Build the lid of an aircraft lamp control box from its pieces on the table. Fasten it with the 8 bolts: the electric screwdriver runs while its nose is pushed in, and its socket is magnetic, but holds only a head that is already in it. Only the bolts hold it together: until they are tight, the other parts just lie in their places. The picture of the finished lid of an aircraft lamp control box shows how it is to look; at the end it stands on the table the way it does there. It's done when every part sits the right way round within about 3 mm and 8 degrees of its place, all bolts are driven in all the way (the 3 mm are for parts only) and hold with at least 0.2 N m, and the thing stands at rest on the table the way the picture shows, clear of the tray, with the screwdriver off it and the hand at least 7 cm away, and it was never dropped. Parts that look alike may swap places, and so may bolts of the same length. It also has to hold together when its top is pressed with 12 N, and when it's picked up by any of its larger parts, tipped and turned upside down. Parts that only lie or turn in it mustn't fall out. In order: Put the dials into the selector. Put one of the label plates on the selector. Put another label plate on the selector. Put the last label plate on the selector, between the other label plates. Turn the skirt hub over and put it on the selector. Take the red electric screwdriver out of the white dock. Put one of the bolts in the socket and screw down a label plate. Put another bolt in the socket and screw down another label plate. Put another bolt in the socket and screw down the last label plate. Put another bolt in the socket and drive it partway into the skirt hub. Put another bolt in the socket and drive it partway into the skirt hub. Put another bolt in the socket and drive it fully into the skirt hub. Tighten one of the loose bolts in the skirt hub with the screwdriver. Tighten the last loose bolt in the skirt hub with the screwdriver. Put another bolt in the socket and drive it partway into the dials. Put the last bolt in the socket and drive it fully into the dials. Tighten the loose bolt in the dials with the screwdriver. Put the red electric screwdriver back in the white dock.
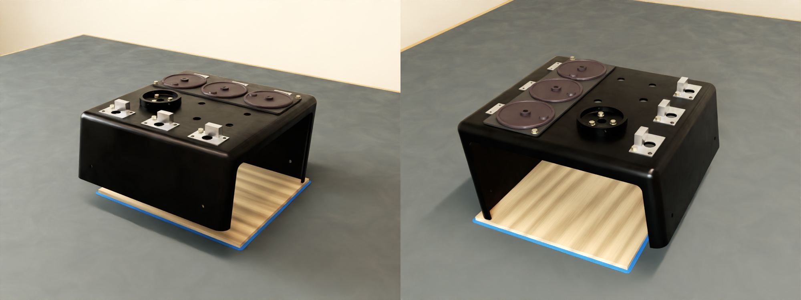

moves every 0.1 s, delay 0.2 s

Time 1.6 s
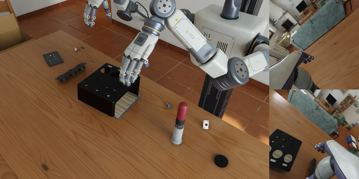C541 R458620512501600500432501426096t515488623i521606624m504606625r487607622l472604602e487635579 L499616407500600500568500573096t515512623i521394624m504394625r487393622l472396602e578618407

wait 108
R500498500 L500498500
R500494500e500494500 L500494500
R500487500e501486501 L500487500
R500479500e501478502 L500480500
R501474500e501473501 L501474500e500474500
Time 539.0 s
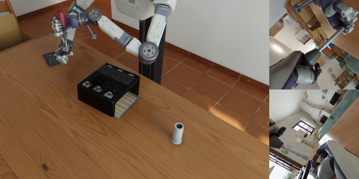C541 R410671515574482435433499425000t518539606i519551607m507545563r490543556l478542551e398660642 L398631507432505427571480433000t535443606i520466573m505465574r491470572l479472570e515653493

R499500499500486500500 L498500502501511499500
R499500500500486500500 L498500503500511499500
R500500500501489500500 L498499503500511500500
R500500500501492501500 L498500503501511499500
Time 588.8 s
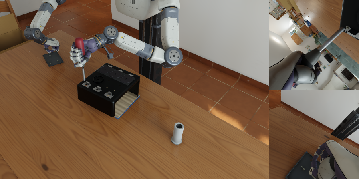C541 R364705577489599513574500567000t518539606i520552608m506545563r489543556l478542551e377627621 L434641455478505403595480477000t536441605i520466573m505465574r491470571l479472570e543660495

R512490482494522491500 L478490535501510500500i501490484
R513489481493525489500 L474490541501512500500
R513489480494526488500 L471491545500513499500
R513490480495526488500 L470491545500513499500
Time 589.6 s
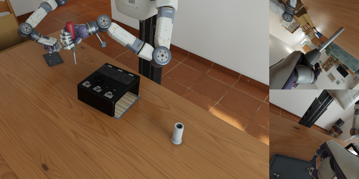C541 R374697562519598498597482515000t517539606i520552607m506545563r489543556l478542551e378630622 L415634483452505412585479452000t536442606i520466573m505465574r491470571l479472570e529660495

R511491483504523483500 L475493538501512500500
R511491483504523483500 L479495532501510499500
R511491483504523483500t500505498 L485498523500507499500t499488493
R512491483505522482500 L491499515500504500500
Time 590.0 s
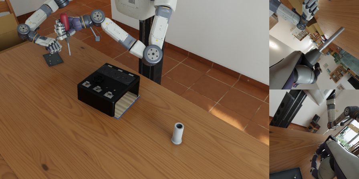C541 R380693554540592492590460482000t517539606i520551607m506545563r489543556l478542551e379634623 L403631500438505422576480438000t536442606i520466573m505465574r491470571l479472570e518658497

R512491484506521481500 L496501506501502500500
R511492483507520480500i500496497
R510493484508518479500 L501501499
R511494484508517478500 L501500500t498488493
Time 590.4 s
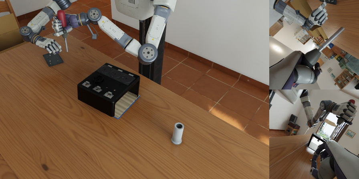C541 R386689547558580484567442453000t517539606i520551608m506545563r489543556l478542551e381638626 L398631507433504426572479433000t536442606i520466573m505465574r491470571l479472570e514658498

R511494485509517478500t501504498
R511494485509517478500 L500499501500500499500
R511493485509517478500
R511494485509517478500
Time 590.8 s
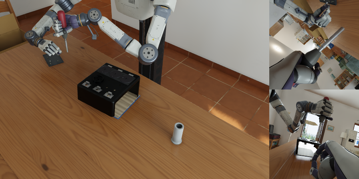C541 R391685540575562476533434432000t517539606i520552608m506545563r489543556l478542551e384644629 L398632506432505426571480433000t536442605i520466573m505465574r491470571l479472570e515658498

R511494485509516477500
R512494485508515476500
R512494485508513476500
R512495485508512475500
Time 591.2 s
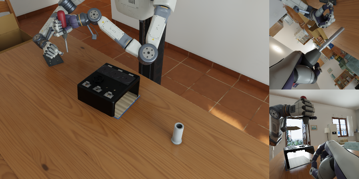C541 R396682533584540464495440420000t517539606i520552608m506545563r489543556l478542551e387648635 L398631507432505426571479433000t536442605i520466573m505465574r491470571l479472570e514657498

R512495486508511475500 Lt499489494
R512494486509511474500
R512494486509512474500
R513494486508512475500
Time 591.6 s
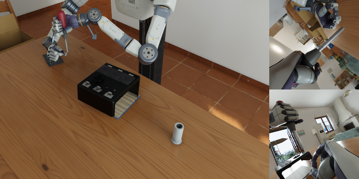C541 R401678527587515453463457418000t517539606i520552608m506545563r489543556l478542551e391653639 L398631506432505426571479433000t536442605i520466573m505465574r491470571l479472570e514657498

R513494487507510477500
R512494487507509480500
R510494488505507485500
R509494491503505490500
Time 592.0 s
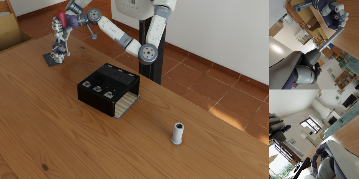C541 R405675520580491440440485422000t517539606i520552608m506545563r489543556l478542551e395658643 L398631507432505426571479433000t536442605i520466573m505465574r491470571l479472570e514657498

R507495493502503495500
R505496495501501498500
R503497497
R502497498 Lt498488494
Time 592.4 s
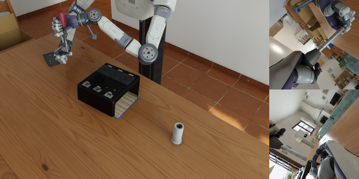C541 R409672516573483434433500426000t517539606i520552607m506545563r489543556l478542551e399661643 L398631506432505426571479433000t536442605i520466573m505465574r491470571l479472570e514657498

hold
hold
R501500500
hold
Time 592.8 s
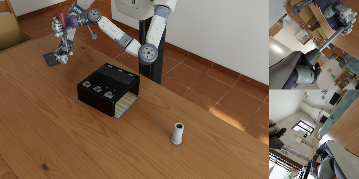C541 R410671515573482434433500426000t517539606i520552607m506545563r489543556l478542551e399661643 L398631507432505426571479433000t536442606i520466573m505465574r491470571l479472570e514657498

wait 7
Li500490484
hold
hold
hold
hold
Lt499488493
Lr499488474
Li501490484
hold
hold
hold
Ri500496498
hold
hold
Rt502505498
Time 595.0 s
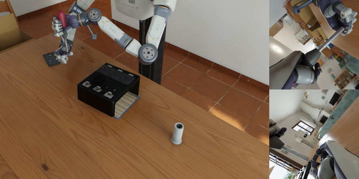C541 R410671515573482434433500426000t517539606i519552608m506545563r489543556l478542551e399661643 L398631507432505426571479433000t536442606i519466573m505465574r491470571l479472570e514657498

hold
hold
hold
hold
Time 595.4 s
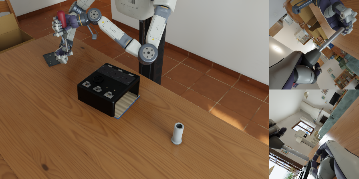C541 R410671515573482434433500426000t518539606i519552608m506545562r489543556l478542551e399661643 L398631507432505426571479433000t536442606i519466573m505465574r491470571l479472570e514657498

Rt500504497
Li502491484
hold
hold
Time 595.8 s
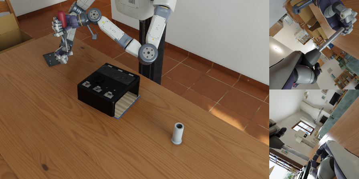C541 R410671515573482434433500426000t518539606i519552608m506545562r489543556l478542551e399661643 L398631507432505426571479433000t536442606i519466573m505465574r491470571l479472570e514657498

hold
hold
Li501490484
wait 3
Lt498488493i500490484
hold
R500500500500496500500 L500499501501502499500
R500500500500492500500 L500498501501504499500
R499500500500493500500 L499498501501505500500
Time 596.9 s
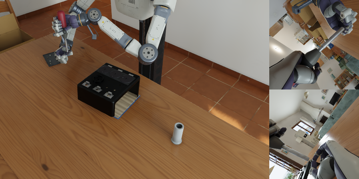C541 R410671515573482434433500426000t518539606i519552608m506545562r489543556l478542551e399661643 L398631507432505427571479433000t536442605i519466573m505465574r491470571l479472570e514657498

L498498501501506500500
hold
L500498501
R500499500
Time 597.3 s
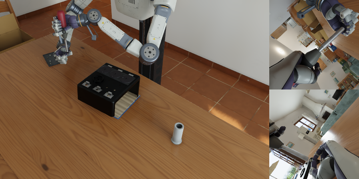C541 R410671515578482440439500421000t518539606i519552608m506545562r489543556l478542551e395658640 L397631507427505432566479428000t536442605i519466573m505465574r491470571l479472570e516656495

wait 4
Li501490484
hold
hold
Lt498489494
hold
Rt499505497
hold
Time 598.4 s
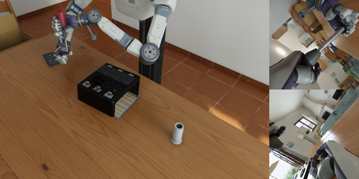C541 R410671515578482440439500421000t518539606i519552608m506545562r489543556l478542551e395658640 L397631507427505432566480428000t535442605i519466573m505465574r491470571l479472570e516655495

hold
hold
hold
Rt501504498
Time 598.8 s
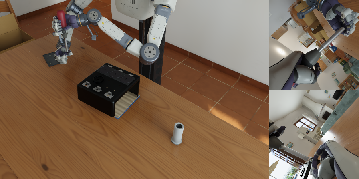C541 R410671515578482440439500421000t517539606i519552608m506545562r489543556l478542551e395658640 L397631507427505432566480428000t535442605i519466573m505465574r491470571l479472570e516655495

hold
hold
hold
Lt499489494
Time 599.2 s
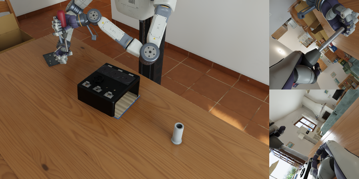C541 R410671515578482440439500421000t517539606i519552608m506545562r489543556l478542551e395658640 L397631507427505432566480428000t536442605i520466573m505465574r491470571l479472570e516655495

Li502491484
hold
hold
Lr498488474
hold
Li501490484
hold
hold
hold
hold
Li500490484
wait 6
Lr499488474
hold
hold
hold
L500500500500500499500i501490484
L500501499
L500502498
L500503497
L500503497
L501503497
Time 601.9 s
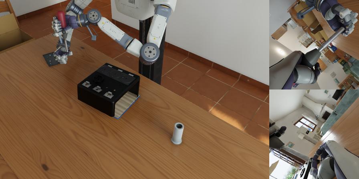C541 R410671515578482440439500421000t517539606i519552608m506545562r489543556l478542551e395658640 L397631507427505432566479428000t536442605i519466573m505465574r491470571l479472570e516655495

L501502498
L501502499
L500501500
L500501500
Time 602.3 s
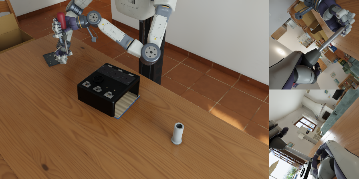C541 R410671515578482440439500421000t517539606i519552608m506545562r489543556l478542551e395658640 L397633506427505432566479428000t536442605i519466573m505465574r491470571l479472570e517655494

L500501500
L500501499
L501501499
hold
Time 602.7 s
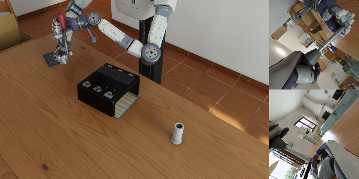C541 R410671515578482440439500421000t517539606i519552608m506545562r489543556l478542551e395658640 L397633506427505432566479428000t536442605i519466573m505465574r491470571l479472570e518655495

L502500501i502491484
hold
L500500502
L499499502
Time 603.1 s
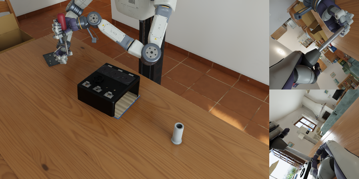C541 R410671515578482440439500421000t517539606i519552608m506545562r489543556l478542551e395658640 L397634505427505432566479428000t536442605i520466573m505465574r491470571l479472570e518655494

L498499502
L498499500i501490484
L499500498
hold
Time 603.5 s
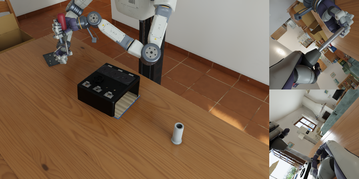C541 R410671515578482440439500421000t517539606i519552608m506545562r489543556l478542551e395658640 L397634506427505432566479428000t536442605i520466573m505465574r491470571l479472570e518656495

L502499498
Ri501495497
L502499500i500490484
L501500501
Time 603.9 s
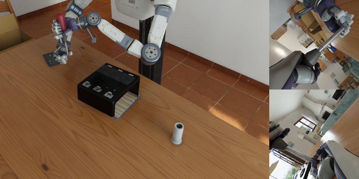C541 R410671515578482440439500421000t517539606i519552608m506545562r489543556l478542551e395658640 L397634505427506432566479428000t536442605i520466573m505465574r491470571l479472570e518655494

L500500502
hold
hold
L500499500
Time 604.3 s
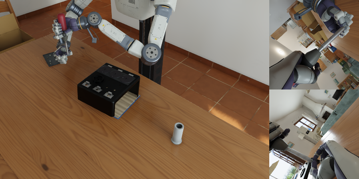C541 R410671515578482440439500421000t517539606i519552608m506545562r489543556l478542551e395658640 L397634505427505432566479428000t536442605i519466573m505465574r491470571l479472570e518656495

hold
hold
L500498500
L500497500
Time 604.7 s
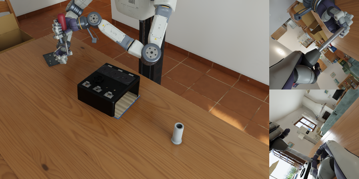C541 R410671515578482440439500421000t517539606i519552608m506545562r489543556l478542551e395658640 L397634506427505432566479428000t536442605i519466573m505465574r491470571l479472570e518656495

L500496500
L500495500i501490484
L500494500
L500493501
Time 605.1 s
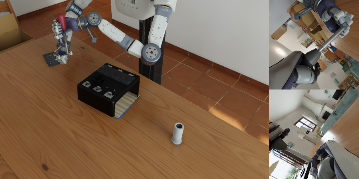C541 R410671515578482440439500421000t517539606i519552608m506545562r489543556l478542551e395658640 L397634505427505432566479428000t536442605i519466573m505465574r491470571l479472570e518655495

L500494504
Rt501504498 L500496505
Rm500500501 L500497504l498488474
Rt501505498i501496498
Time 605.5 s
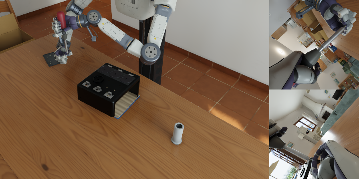C541 R410671515578482440439500421000t517540606i519550607m506545562r489543556l478542551e395658640 L397632506427505432566479428000t536442605i519466573m505465574r491470571l479472570e517655494

L500500499
hold
Rm500500499 L501500500
Rt501505497
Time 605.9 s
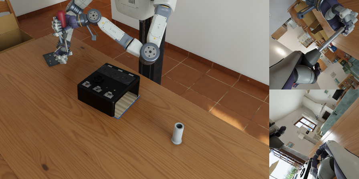C541 R410671515578482440439500421000t517540606i520550607m506545563r489543556l478542551e395658640 L397631507427505432566479428000t536442605i519466573m505465574r491470571l479473570e516655494

hold
hold
hold
hold
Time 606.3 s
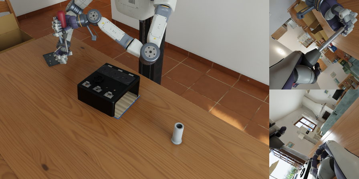C541 R410671515578482440439500421000t517540606i520550607m506545562r489543556l478542551e395658640 L397631507427505432566479428000t536442605i519466573m505465574r491470571l479473570e516655494

hold
L500498501
hold
Ll498487474
hold
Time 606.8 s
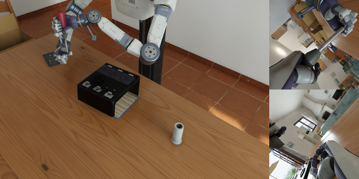C541 R410671515578482440439500421000t517540606i520550607m506545562r489543556l478542551e395658640 L397631507427505432566479428000t536442605i519466573m505465574r491470571l479473570e516655494

hold
hold
hold
hold
Li502491484
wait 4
Li501490484
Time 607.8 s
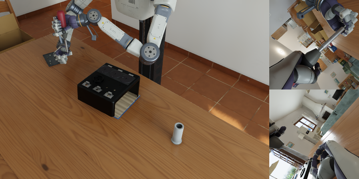C541 R410671515578482440439500421000t517540606i520550607m506545562r489543556l478542551e395658640 L397631507427505432566479428000t536442605i520466573m505465574r491470571l479473570e516655494

hold
hold
hold
hold
Li500490484
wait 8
R498501503t500503498i500498498m500499502r500500501l500500501 L502499498
R493502506501500501500t500499499i499503500m500498506r500498504l501499504 L504497495501499499500i501490484
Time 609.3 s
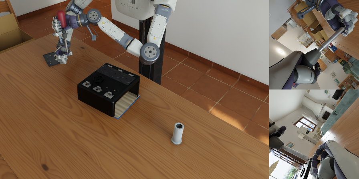C541 R410671515578482440439500421000t517540606i520550607m506545562r489543556l478542551e395658640 L397631507427505432566479428000t536442605i519466573m505465574r491470571l479473570e516655494

R486504513504502502500t500494501i499509501m500500508r500498508l501498507 L510496489501497500500
R481506520507503504500t500493501i498509501m500499509r500499504l500499504 L516496481500494500500
R476510529513505508500m500500506r500500502 L523499473500492499500
R474513534517507511500r500500502l500500502 L528501467501490499500
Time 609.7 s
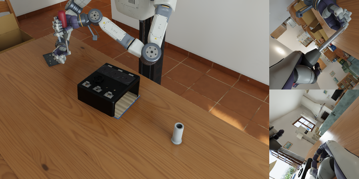C541 R406672518577486438437502422000t517538606i519556608m506544569r490541562l479540556e394656643 L400630504429505430568479430000t536442605i519466573m505465574r491470571l479473570e518654494

R473514537520509512500i500501500l500500502 L530503464501489499500
R474515538522509513500m500500501 L531502463501489500500
R474515538523509514500r500500502l500499501 L531502463500489500500l499487474
R474515536523509514500 L531503463500489499500
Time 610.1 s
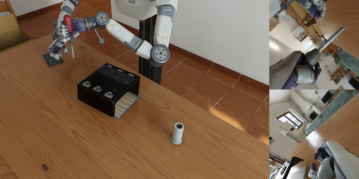C541 R395679532570513430429510431003t517534607i518560608m507544574r490541564l478540558e389645656 L412631490439505421577479440000t536442605i519466573m505465574r491470571l479473570e528655491

R474515536523509514500r500499501l501499501 L531503462501488499500
R474515535523509514500 L531503462501489500500l498487474
R475515536523509514500 L530503462501489500500
R475515536523509514500 L530504462500489499500
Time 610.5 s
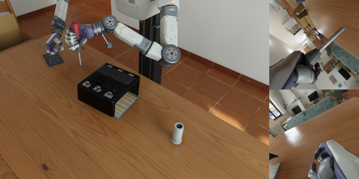C541 R383687547555549432418515445003t517533607i518560608m507543574r490541566l479539559e384626666 L425632474452506412585479452000t536442605i519466573m505465574r491470571l480472570e540655490

R476516536523509514500 L530503462500488499500
R476517534523509514500 L531503462501488499500
R476518533523509513500 L528503466501490500500
R476519533523509513500 L525506470501491500500
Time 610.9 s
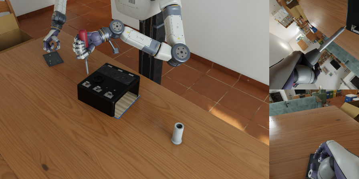C541 R372695562534578447409513462003t517533607i518560608m507543574r490540566l479539560e382613669 L438634458466505406592479466000t536442605i519466573m505465574r491470571l479473570e550653489

R477518531522509513500e496500492 L519508478501493500500
R479516527520508512500 L513509486501495499500
R484511519515506509500 L506509493
R490507513510504506500 L502507498500499500500
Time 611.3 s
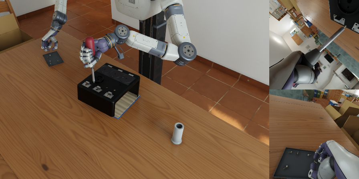C541 R361703577512595471403506477003t517533607i518560608m507543574r490540566l479539560e382612668 L448637446477506403595479476000t536442605i519466573m505465574r491470571l479473570e558652490

R495504507505502503500 L500504500
L500502501
hold
hold
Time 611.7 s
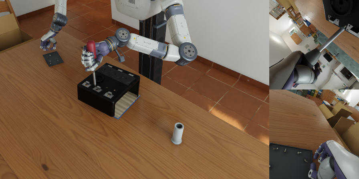C541 R357706582504598483402501482003t517533607i518560608m507543574r490540566l479539560e380613665 L449640445478505402595479478000t536442605i519466573m505465574r491470571l479473570e560653491

Li502490484l498487475
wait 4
Li501490484
hold
hold
hold
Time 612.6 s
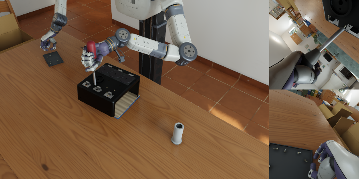C541 R357706582504598483402501482003t517533607i518560608m507543574r490540566l479539560e380613665 L449640445478505402595479478000t536442605i520466573m505465574r491470571l479473570e560653491

hold
hold
hold
Li500490484
hold
Ll497488475
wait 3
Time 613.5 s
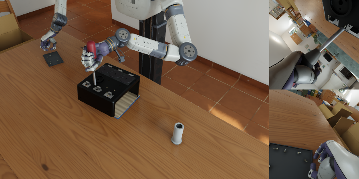C541 R357706582504598483402501482003t517533607i518560608m507543574r490540566l479539560e380613665 L449640445478505402595479478000t536442605i519466573m505465574r491470571l479473570e560653491

Li501490484l498487475
hold
hold
Ll498487474
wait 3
L502499498
L503499496
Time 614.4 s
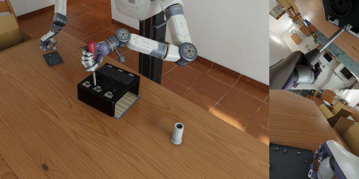C541 R357706582504598483402501482003t517533607i518560608m507543574r490540566l479539560e380613665 L449640445478505402595479478000t536442605i519466573m505465574r491470571l479473570e560653491

L503499497
L502500499
hold
L500501501
